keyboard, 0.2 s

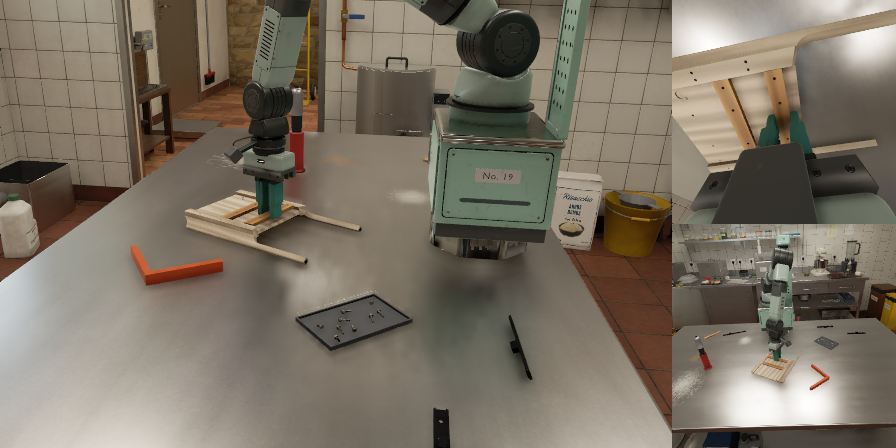R -124 426 1164, 0 100 0, 85 0 -53, 19. Camera 469, 1 36 93, 100 -3 0

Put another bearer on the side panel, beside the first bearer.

> d1 f3 x19
